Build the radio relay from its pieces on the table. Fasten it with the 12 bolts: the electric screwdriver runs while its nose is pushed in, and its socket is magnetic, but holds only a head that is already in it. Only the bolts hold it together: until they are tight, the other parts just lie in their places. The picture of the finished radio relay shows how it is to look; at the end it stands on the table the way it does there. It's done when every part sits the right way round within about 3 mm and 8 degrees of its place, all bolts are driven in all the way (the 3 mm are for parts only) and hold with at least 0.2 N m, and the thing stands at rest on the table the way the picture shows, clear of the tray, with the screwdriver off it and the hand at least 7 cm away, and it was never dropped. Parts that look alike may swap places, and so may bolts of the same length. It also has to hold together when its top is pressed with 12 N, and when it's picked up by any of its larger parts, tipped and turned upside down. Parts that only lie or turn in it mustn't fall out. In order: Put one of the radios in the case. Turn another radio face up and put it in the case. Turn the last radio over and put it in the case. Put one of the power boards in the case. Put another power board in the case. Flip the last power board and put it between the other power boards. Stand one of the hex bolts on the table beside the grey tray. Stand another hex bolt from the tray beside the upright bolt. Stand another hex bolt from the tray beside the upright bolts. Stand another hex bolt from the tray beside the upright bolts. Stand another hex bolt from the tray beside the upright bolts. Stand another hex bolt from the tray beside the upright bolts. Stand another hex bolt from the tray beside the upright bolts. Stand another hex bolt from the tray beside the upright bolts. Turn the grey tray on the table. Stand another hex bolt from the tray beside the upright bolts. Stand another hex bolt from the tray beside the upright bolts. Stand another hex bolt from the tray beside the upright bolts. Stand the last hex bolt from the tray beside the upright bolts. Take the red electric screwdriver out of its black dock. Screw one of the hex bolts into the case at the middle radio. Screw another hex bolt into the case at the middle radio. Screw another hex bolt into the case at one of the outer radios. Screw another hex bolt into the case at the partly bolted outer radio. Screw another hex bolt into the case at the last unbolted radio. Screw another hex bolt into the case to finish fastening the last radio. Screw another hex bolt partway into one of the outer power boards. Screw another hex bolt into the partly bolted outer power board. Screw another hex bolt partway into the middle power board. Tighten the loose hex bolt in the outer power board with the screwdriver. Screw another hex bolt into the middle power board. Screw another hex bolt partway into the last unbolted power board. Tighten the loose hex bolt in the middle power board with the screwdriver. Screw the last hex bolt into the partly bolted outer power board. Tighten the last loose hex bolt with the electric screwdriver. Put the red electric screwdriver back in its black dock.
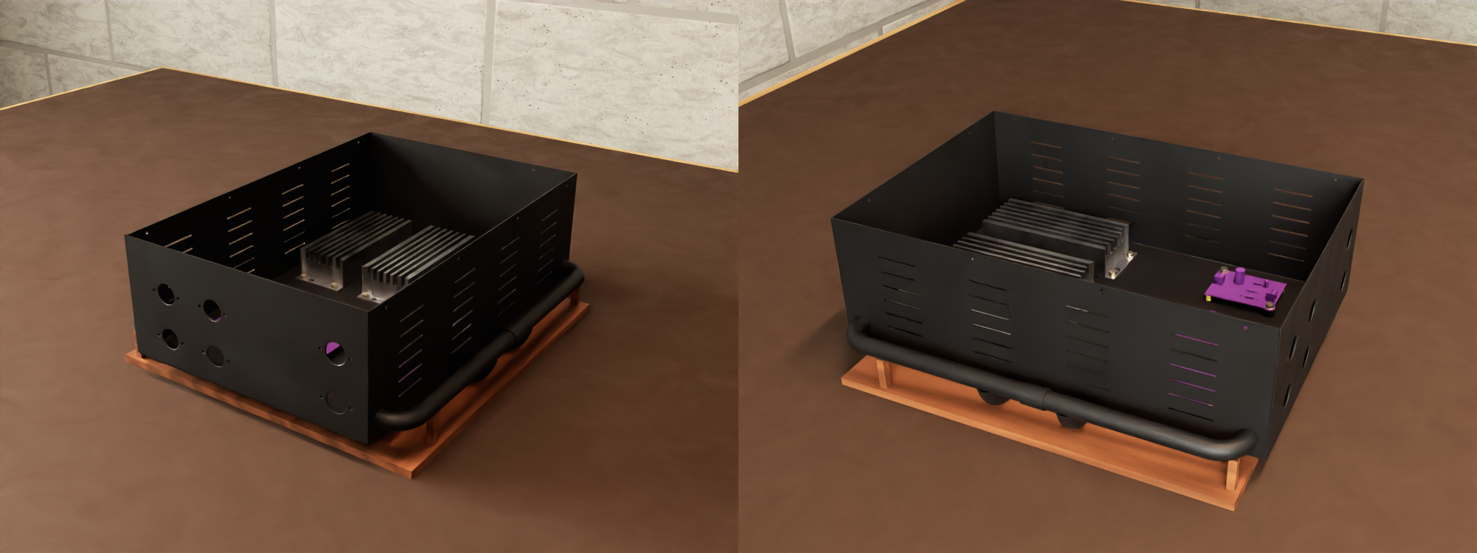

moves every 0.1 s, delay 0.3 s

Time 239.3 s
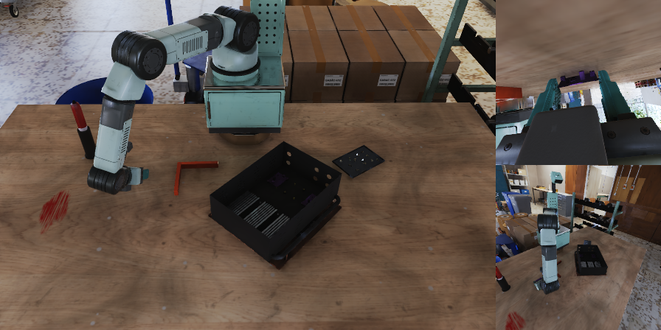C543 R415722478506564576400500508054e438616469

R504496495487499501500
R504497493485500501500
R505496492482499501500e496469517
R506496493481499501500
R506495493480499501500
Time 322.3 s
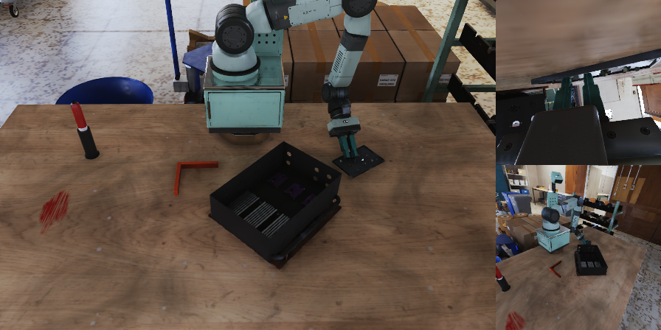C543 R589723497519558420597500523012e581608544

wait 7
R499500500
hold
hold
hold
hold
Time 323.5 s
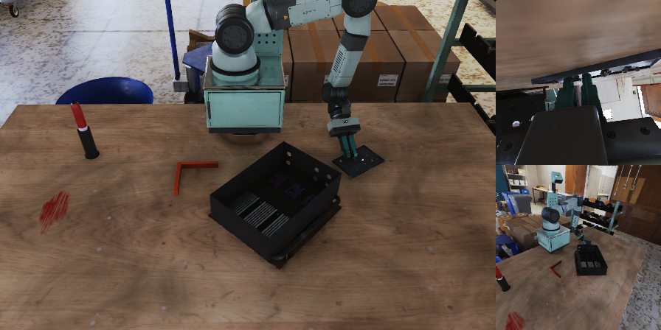C543 R588723497518558420597500523012e581608544

hold
hold
R500500500500500500496
hold
R500500500500500500496
R500500500500500500497
R500500500500500500497
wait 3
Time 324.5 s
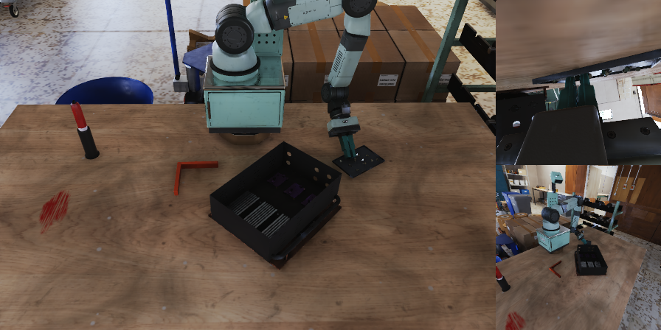C543 R588723497518558420597500523007e581608544

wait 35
R500494500
R501487501501500500500
R501487504504501501500
R501492506506501501500
R502496509509502502500
R502497511511502502500
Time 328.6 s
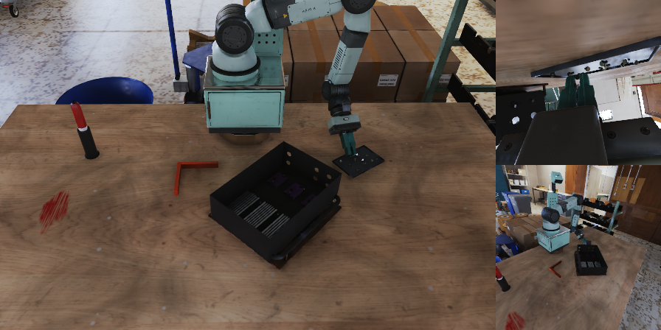C543 R589720498518558421597500523006e580605544

R503498513513503503500
R502499515515503503500
R504499517517504503500
R503499519518504503500
R504500519519504503500
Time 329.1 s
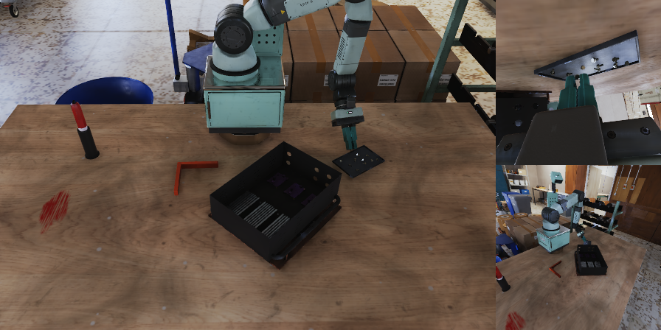C543 R590718503513573433598500519006e577595539

R504500519519504503500
R505500518519504503500
R504501518519503502500
R504501519519503502500
R504500520519504502500
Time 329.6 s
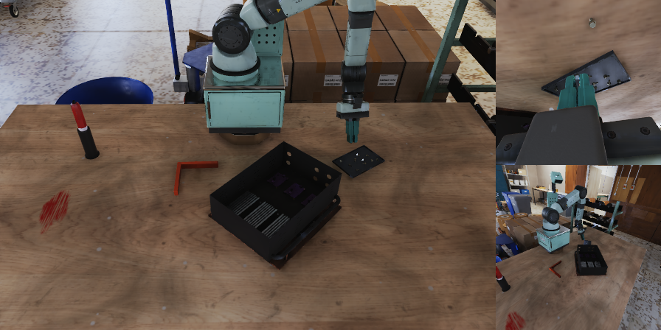C543 R591718513505591458599500512006e571586529

R504500519519504501500
R503501519519504501500
R503502519519504501500
R503501519519504501500
R503502518518503500500
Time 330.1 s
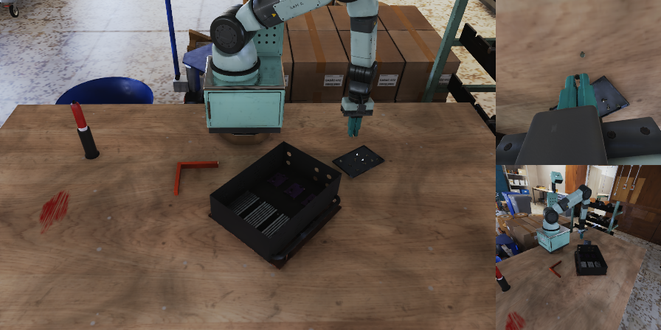C543 R593718523501600490600500506006e566584513

R503502516516503500500
R502503513514503500500
R502503511512502500500
R502504509509501500500
R501505507507501500500
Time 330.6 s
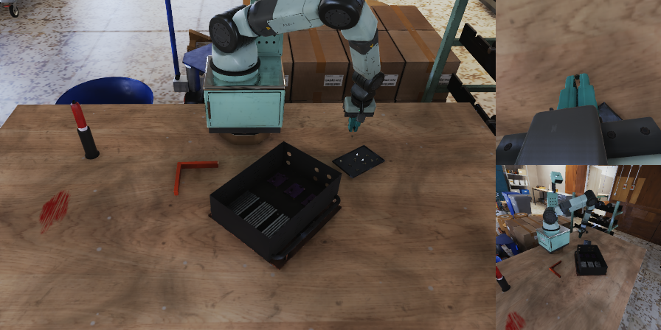C543 R595718532500598520600500500006e560593492

R500509504
R500512502502501500500
R500510501
hold
hold
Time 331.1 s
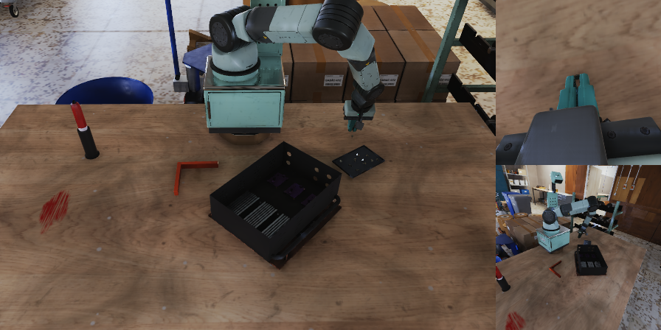C543 R596722535501595533600500497006e556602482

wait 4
R500501500
R500502500
R500503500
R500503500
R500503500
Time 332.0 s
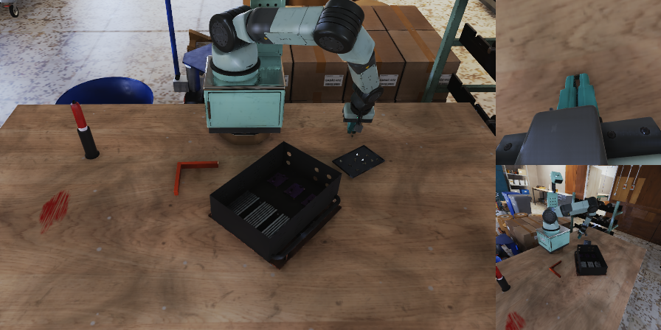C543 R596723535501594533600500497006e557604482

R500503500
R499503500
R499503500
hold
R500500500
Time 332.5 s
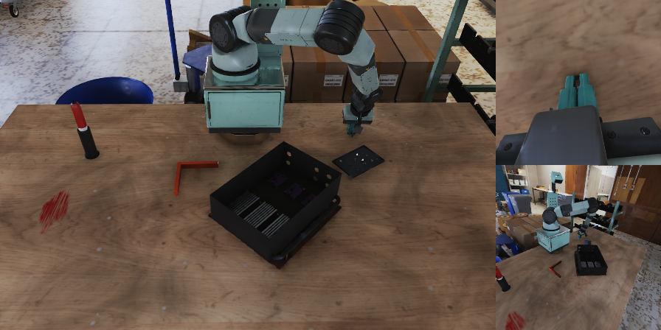C543 R596725535501594533600500497006e558605482

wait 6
R500500500500500500508
hold
hold
hold
hold
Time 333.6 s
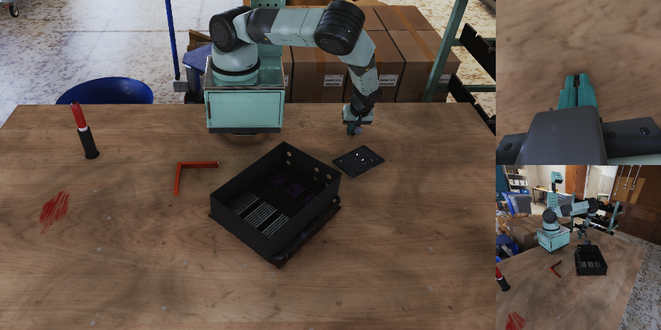C543 R596725535501594533600500497008e558606482

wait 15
R500498500
R500491499
R500485498499500500500
R500486496496500500500
R499491494493501500504
R499494491491501500500
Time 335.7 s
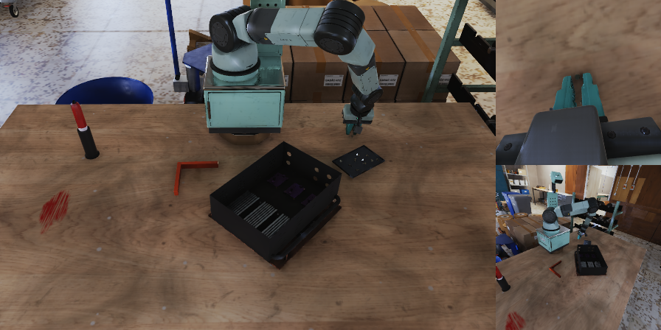C543 R596724535501594533600500497014e558605482

R498496488490501500500
R498497485487501501500
R498498483485502501500
R499498481482502501500
R498498480481502501500
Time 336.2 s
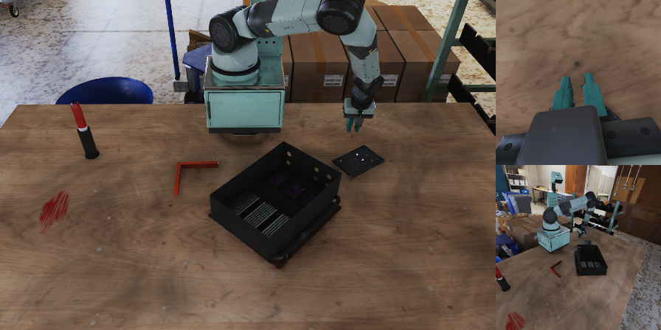C543 R595719531501598521600500496018e559594490

R498498481481502502504
R498499481481502502503
R498499480481502502500
R498499480480502502500
R498499480480502502500
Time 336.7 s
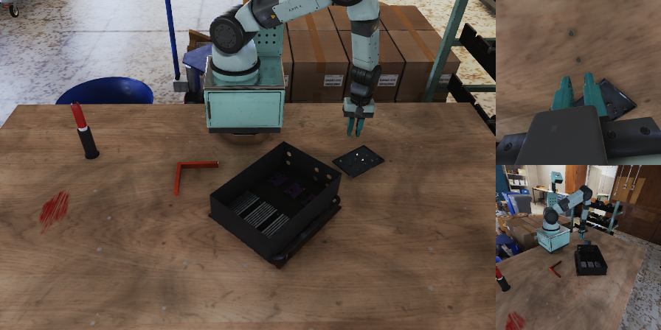C543 R594718522499600492600500492022e566585512

R498500481481502502503
R498500480481502502500
R498500481481502502504
R498500481481502502500
R497500481481502503500
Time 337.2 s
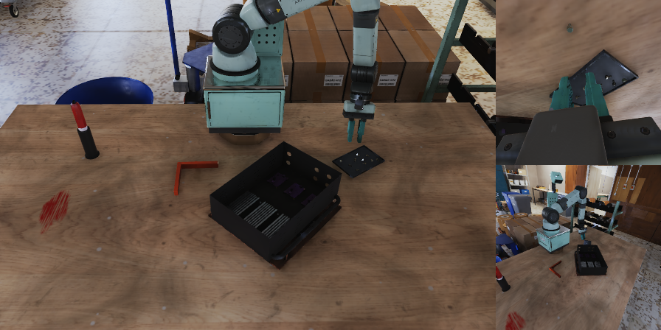C543 R593718512495591459599500489021e572587530

R498500482482501503500
R498500484483501503500
R499500486486501502500
R499500489488501502503
R499500492491501501500
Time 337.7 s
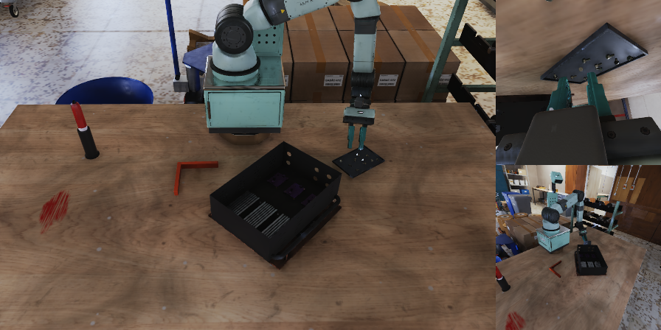C543 R592718502490573433599500485025e577596541

R499500494493501501500
hold
hold
hold
hold
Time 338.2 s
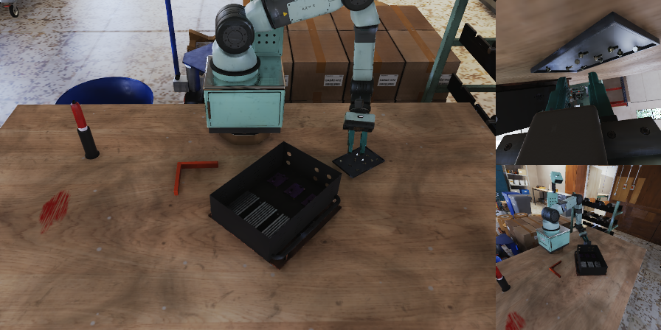C543 R591718497486558420599500483028e580604547

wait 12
R500500500500500500493
R501501499500501500500
R502503499500503500500
R502505499500504500493
R501505500500504500500
R501505499
